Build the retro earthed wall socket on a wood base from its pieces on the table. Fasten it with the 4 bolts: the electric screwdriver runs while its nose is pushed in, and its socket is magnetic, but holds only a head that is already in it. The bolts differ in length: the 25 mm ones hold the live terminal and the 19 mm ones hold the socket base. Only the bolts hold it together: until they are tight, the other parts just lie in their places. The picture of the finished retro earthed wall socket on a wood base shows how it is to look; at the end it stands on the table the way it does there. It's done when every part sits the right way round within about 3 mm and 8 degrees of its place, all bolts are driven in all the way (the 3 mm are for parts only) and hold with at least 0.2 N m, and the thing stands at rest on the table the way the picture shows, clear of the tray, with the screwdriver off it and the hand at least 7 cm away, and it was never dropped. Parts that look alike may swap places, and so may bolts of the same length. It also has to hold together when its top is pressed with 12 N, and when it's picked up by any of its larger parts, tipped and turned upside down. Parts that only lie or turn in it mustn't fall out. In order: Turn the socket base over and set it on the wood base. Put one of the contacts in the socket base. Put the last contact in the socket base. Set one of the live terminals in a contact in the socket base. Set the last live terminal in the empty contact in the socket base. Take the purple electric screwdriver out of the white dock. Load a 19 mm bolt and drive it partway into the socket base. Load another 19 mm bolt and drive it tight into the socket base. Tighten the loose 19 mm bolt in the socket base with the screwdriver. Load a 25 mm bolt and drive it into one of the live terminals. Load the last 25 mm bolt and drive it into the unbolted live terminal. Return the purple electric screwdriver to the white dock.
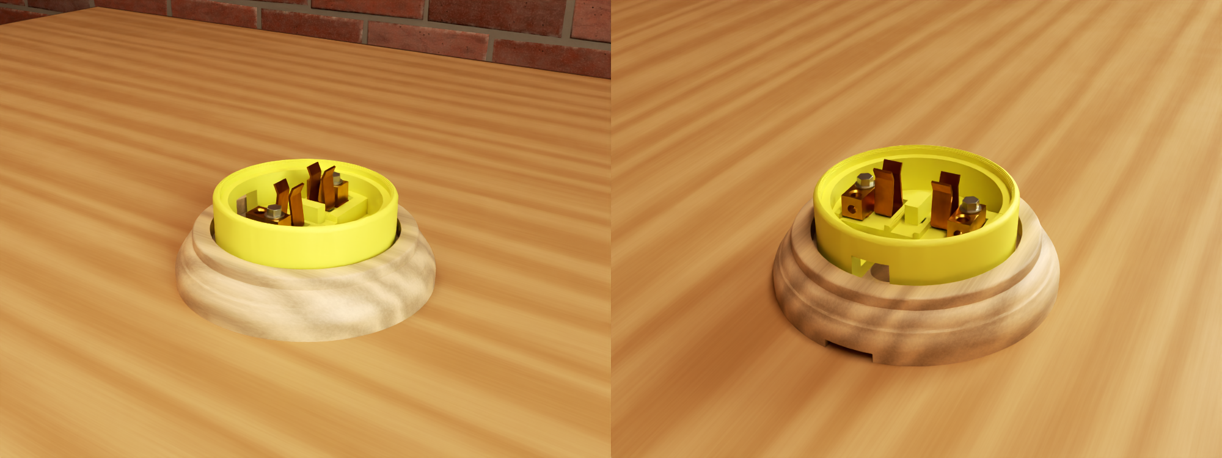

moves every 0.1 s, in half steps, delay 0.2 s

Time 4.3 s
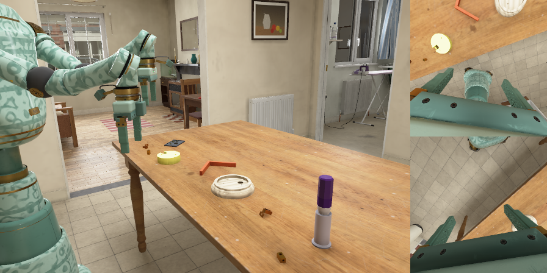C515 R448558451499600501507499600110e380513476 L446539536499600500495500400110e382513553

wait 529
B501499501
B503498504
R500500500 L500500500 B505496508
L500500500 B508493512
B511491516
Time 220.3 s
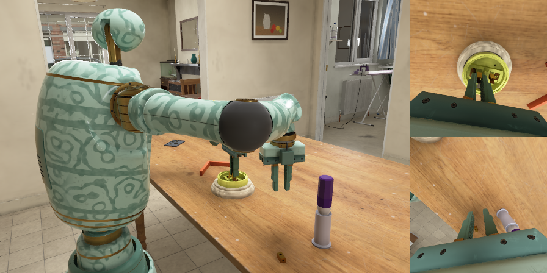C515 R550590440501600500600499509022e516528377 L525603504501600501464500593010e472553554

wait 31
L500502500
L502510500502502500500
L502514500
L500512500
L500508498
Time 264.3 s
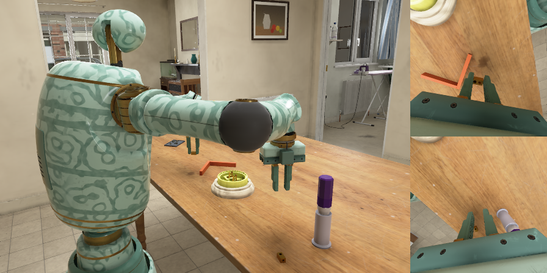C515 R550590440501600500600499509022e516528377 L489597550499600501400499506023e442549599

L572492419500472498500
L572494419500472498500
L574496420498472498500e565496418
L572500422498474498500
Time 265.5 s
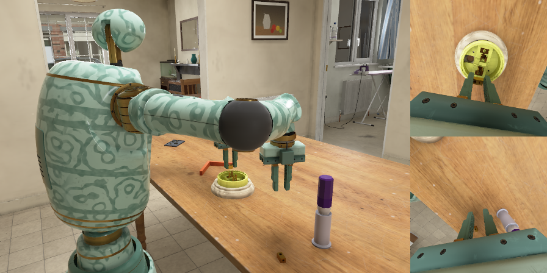C515 R550590440501600500600499509022e516528377 L521600514499600501407500464023e470548565

hold
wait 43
L498506498
L496514499
L495522497
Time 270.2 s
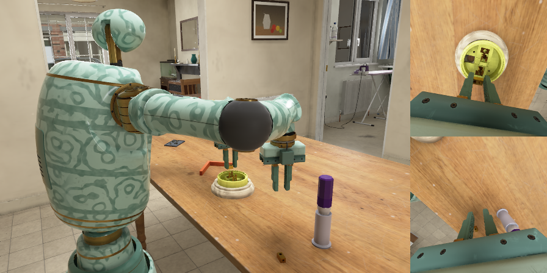C515 R550590440501600500600499508022e516528377 L521600514499600501407500464023e470548565

L497526496
L502524498
L502518500
L502516498
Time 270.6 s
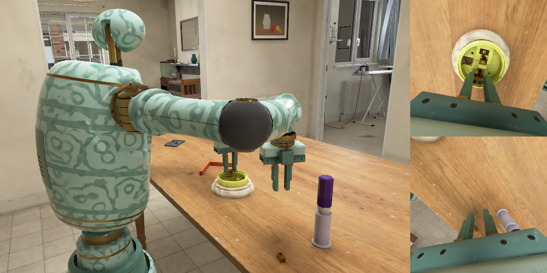C515 R550590440501600500600499508022e516528377 L520605514499600501407500464023e470551564

L500514498
L500508498
L498504500
hold
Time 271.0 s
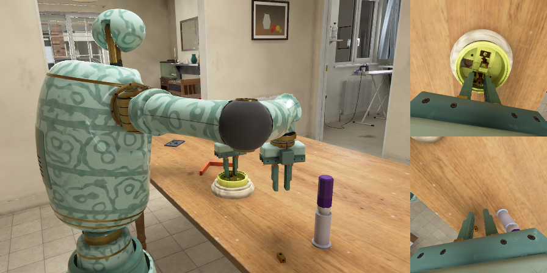C515 R550590440501600500600499508022e516528377 L521608513499600501407500464023e469553563

hold
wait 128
L498500500500500500515
L498500500500500500504
hold
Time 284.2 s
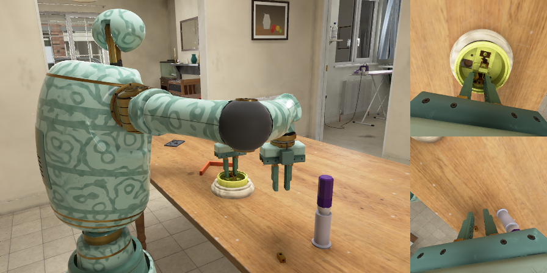C515 R550590440501600500600499508022e516528377 L521608514499600501407500464037e469553563

L500490500
L500478500
L500462500
L500454500
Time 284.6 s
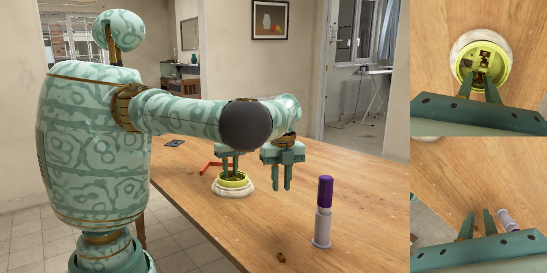C515 R550590440501600500600499509022e516528377 L520606514499600501407500464027e469552564

L500458502
L500468502
L500482500
hold
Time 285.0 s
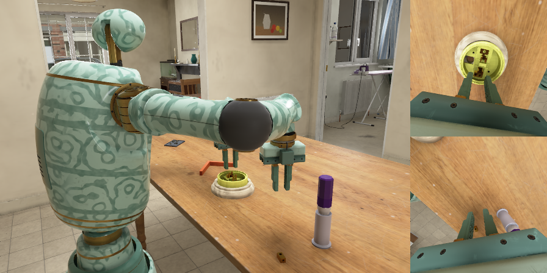C515 R550590440501600500600499508022e516528377 L521598514500600501407500464027e471547565

L498500500
hold
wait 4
B499504500
B496514500
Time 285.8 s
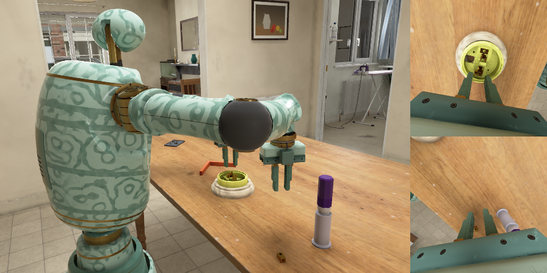C515 R550590440501600500600499508022e516528377 L521598514499600501407500464027e471546565

B493528500
B490540500
B489546500
B489544500
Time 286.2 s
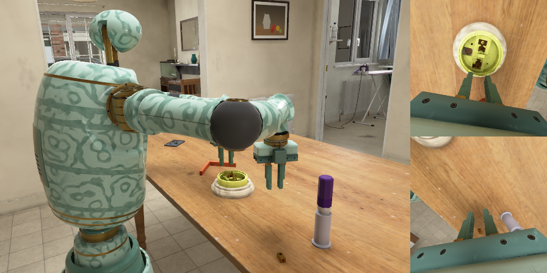C515 R542590448501600500600499508022e509528384 L513598521499600501407500464027e463546572

B491535499
B494522499
hold
hold
